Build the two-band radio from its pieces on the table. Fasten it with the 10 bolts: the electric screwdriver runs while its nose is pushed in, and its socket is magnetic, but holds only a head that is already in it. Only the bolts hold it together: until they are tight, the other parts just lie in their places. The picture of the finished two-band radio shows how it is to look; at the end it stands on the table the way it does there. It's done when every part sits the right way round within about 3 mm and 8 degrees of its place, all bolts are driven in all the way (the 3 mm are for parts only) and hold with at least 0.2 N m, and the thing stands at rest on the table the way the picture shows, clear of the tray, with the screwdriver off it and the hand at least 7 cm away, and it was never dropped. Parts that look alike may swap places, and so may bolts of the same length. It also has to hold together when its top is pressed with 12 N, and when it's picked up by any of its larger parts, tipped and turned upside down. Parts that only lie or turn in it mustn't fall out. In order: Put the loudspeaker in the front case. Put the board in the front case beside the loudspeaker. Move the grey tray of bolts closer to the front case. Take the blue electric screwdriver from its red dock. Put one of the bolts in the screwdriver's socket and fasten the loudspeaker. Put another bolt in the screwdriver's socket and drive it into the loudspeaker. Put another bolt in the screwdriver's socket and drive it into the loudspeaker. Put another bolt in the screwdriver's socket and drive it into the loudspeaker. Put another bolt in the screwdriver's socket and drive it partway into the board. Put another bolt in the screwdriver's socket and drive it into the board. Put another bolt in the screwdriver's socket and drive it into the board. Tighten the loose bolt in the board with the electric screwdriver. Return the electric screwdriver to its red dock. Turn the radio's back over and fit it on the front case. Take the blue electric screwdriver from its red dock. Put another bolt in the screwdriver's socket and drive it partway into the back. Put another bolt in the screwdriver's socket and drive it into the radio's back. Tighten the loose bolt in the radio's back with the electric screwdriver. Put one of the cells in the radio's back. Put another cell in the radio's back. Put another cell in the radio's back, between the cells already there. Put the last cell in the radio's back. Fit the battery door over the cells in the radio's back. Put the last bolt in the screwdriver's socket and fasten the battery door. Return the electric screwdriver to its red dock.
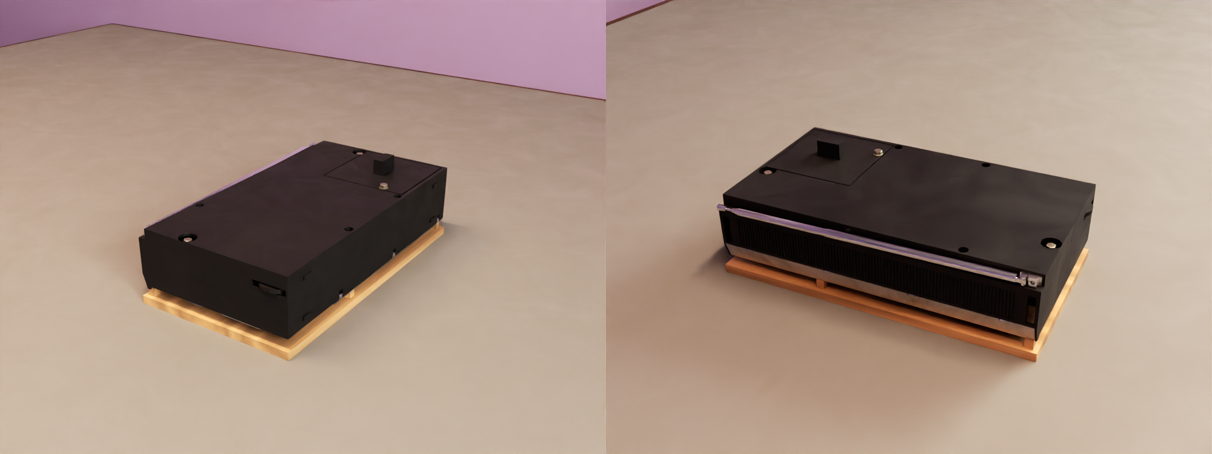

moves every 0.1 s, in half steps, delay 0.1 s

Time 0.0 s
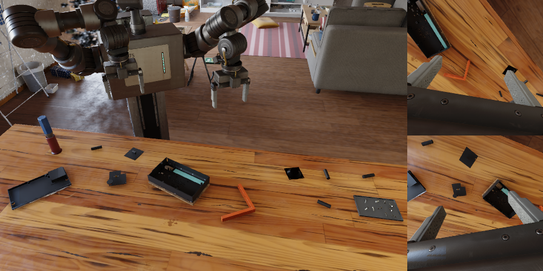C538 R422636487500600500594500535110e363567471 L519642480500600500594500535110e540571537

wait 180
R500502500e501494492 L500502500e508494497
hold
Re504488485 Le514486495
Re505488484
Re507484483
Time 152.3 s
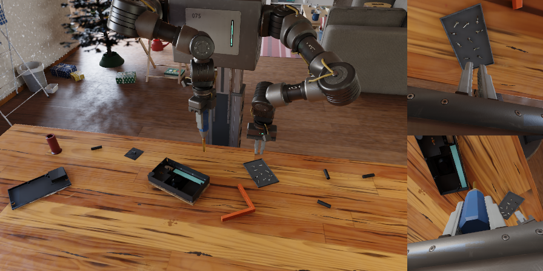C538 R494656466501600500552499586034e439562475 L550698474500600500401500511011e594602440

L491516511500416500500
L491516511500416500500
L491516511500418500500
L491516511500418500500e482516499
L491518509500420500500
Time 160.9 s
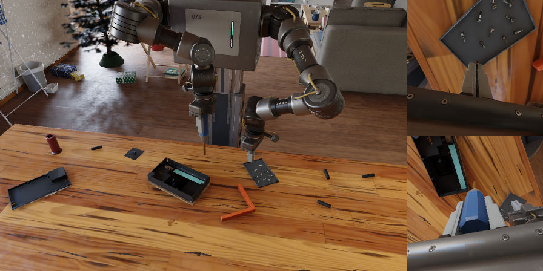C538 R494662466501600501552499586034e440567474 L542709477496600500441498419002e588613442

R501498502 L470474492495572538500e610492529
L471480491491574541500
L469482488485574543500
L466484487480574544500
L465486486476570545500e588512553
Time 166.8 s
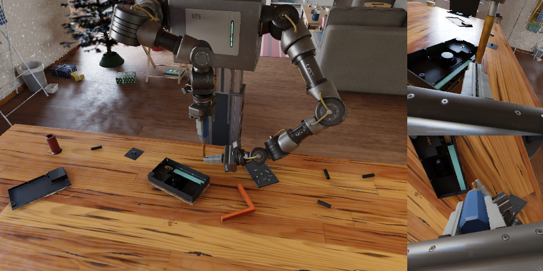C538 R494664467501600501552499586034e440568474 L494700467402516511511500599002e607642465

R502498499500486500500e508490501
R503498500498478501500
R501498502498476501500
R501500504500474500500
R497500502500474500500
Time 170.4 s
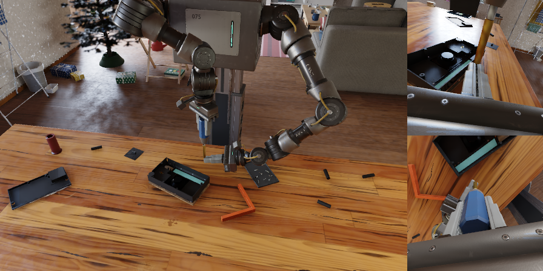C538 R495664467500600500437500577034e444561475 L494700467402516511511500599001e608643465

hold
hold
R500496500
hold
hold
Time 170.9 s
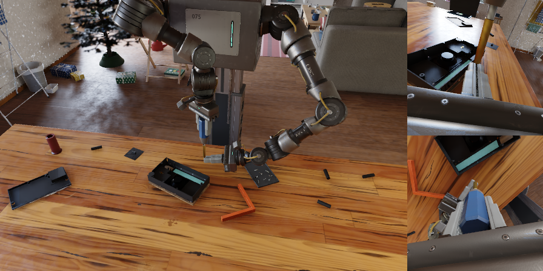C538 R495664467500600500433500574034e445560475 L494700467402516511511500599001e608643464

hold
hold
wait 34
L500502500499500498514
L500502500499500498508
hold
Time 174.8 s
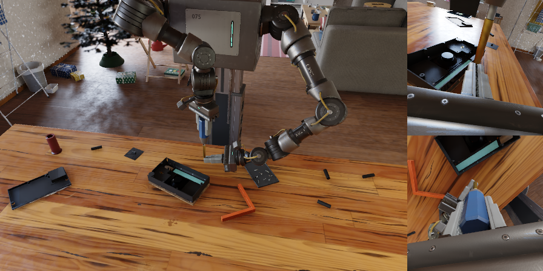C538 R495664466499600500433500574034e445560475 L494700467402516511511500599006e608642464

hold
L500498500
L510496500
L525494497
L550490494
R498498501 L560486491502498499500
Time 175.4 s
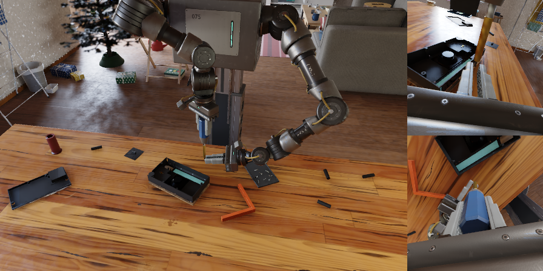C538 R495664466500600500433500574034e445560475 L497700466402517511511500599009e611640465

R488498501 L522490486505480484500
R471496501 L465496486509462471496e496496495
R438496500 L429500487512452462500
R410498496e425486510 L420504489511448460500
R399498480 L420502489510446463500
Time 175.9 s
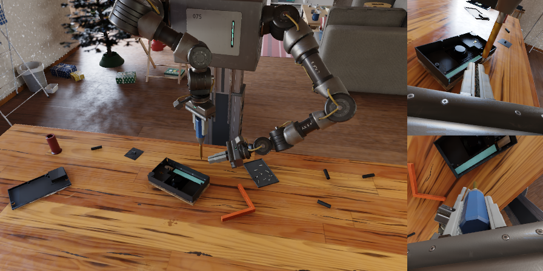C538 R490664466499600500433500574034e439560475 L497698463406532492490495599001e613639465

R405496455 L425502488510444466500
R436494425 L433500489508446470500
R468494405 L443498492506452474500
R490506408e526514491 L458500496503464480500
R499520427 L473500497501476487500
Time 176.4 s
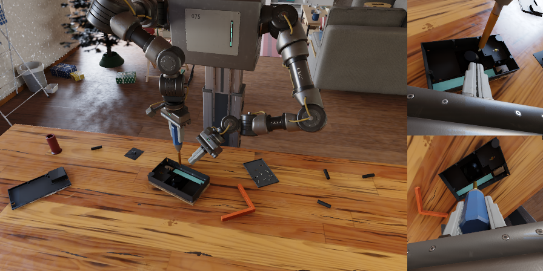C538 R470664451500600501433500574034e427560477 L478699460432559456444498583001e586653466

R500536456 L487500499500488493500
R501544474 L496498501
R503552490
R502552496
R500546500
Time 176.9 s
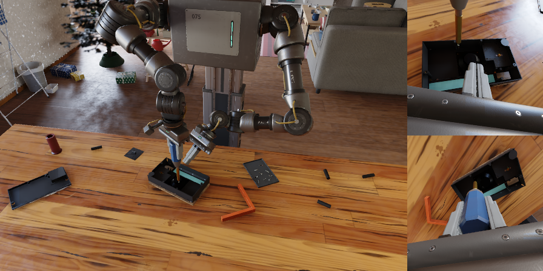C538 R470674442500600500433500574034e431570474 L475699460439562451438500578001e582655467

R500534503
R500518503500500500500
hold
hold
hold
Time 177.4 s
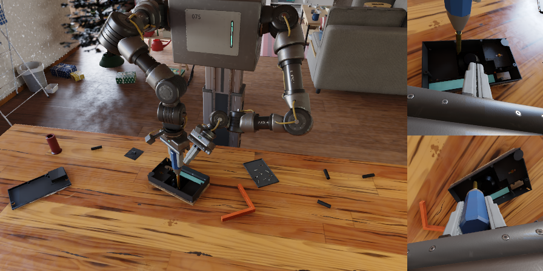C538 R470681442500600500433500574034e432574473 L475699460439562451438500578001e582655467

hold
hold
hold
hold
hold
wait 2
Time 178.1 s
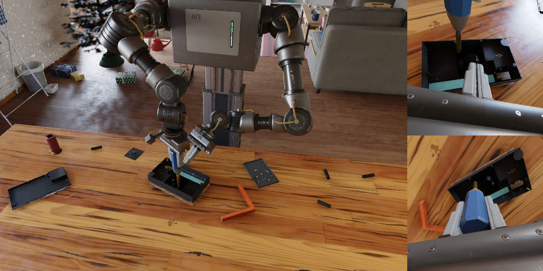C538 R470681442500600500433500574034e432574474 L475699460439562451438500578001e582655467

hold
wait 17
R502498499
R502498496
R502500496
R500502497
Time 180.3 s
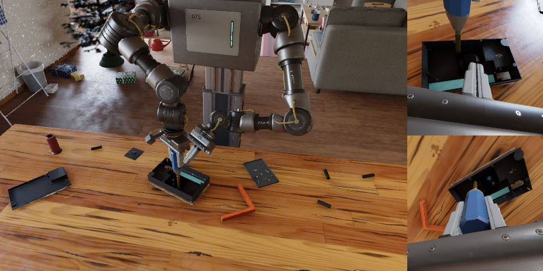C538 R470681442500600500433500574034e432574473 L475699460439562451438500578001e582655467

hold
R501500502
hold
R500498503
hold
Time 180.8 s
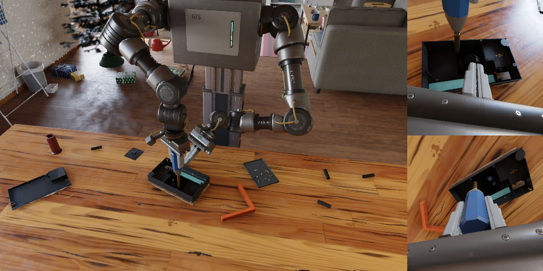C538 R470682441500600500433500574034e432575473 L475699460439562451438500578001e582655467

R499498498
hold
R503500500
hold
R500500503
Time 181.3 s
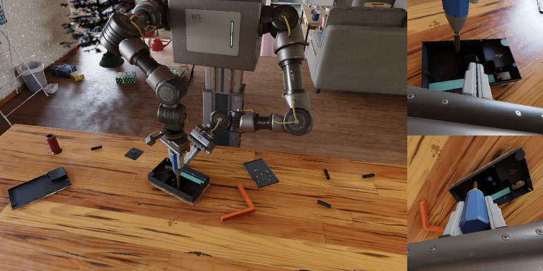C538 R470682441500600501433499574034e432575473 L475699460439562451438500578001e582655467

R498498501
R497498500
hold
R500500500
R501500502
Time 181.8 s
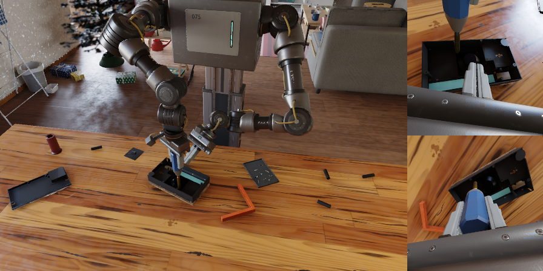C538 R470682441500600500433500574034e432575473 L475699460439562451438500578001e582655467

hold
hold
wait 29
R498498501
hold
hold
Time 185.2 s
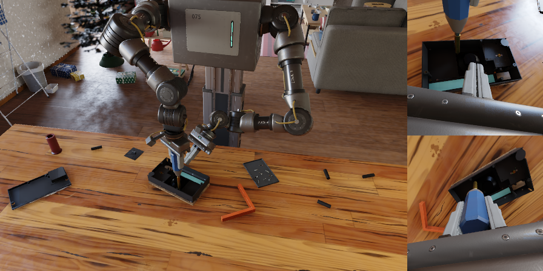C538 R470682441500600500433500574034e432575473 L475699460439562451438500578001e582655467

R500498503
R501500502
R501500502
R500500503
hold
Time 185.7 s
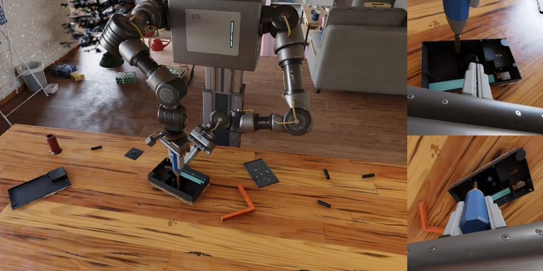C538 R470683442500600500433500574034e432576473 L475699460439562451438500578001e582655467

R500498500
hold
hold
R501496502
R500498503
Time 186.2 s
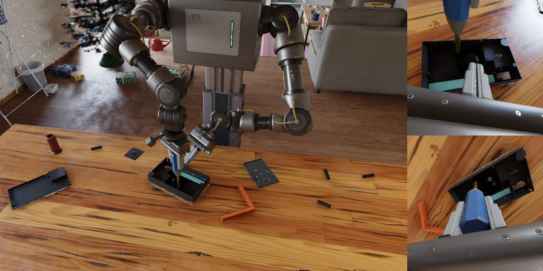C538 R470683442500600500433500574034e432576473 L475699460439562451438500578001e582655467

R498498501
R500500500
hold
hold
hold
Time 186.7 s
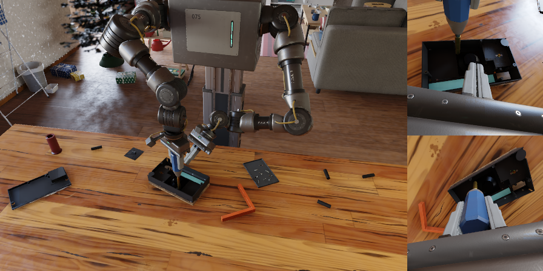C538 R470683442500600500433500574034e432576473 L475699460439562451438500578001e582655467

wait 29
R500498500
R500502500
R500508500
R500510500
R500514500
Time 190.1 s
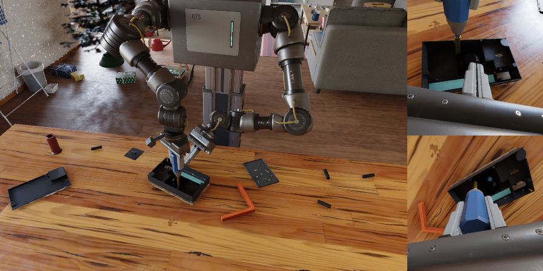C538 R470684441500600501433499574034e433576473 L475699460439562451438500578001e582655467

hold
hold
hold
R500508500
hold
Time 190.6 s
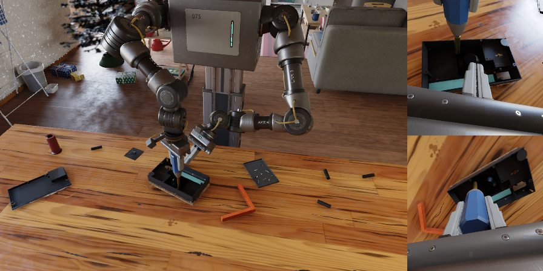C538 R470685441499600501433499574034e433577473 L475699460439562451438500578001e582655467

hold
hold
R500508500
hold
hold
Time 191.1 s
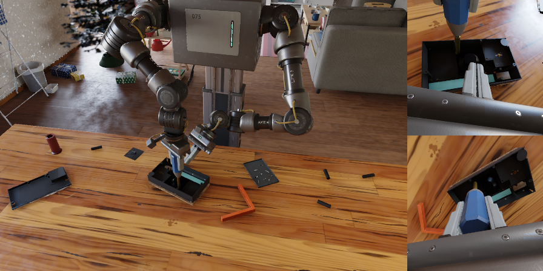C538 R470685441499600501433499574034e433577473 L475699460439562451438500578001e582655467

R500508500
hold
hold
R500508500
hold
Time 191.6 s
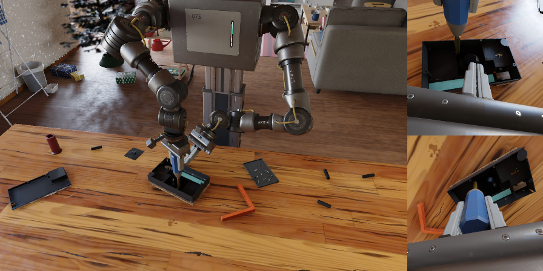C538 R470685441499600501433499574034e433577473 L475699460439562451438500578001e582655467

hold
R500510500
hold
hold
R500508503
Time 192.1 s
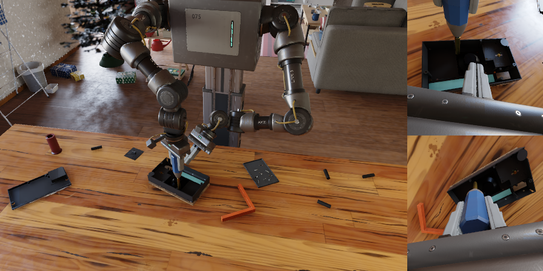C538 R470685441499600501433499574034e433578473 L475699460439562451438500578001e582655467

hold
R500508500
hold
L498502497
L491510491
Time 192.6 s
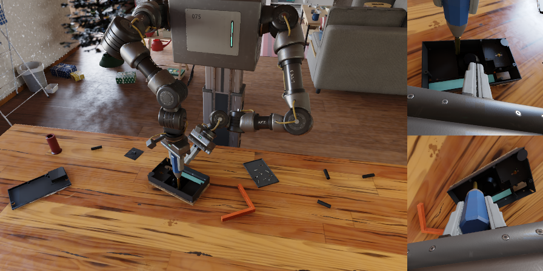C538 R470685441500600501433499574034e433578473 L475699460439562451438500578001e582655467

L482518486
R501510502 L475526479
L468530474
L469532471
R500508500 L471530474
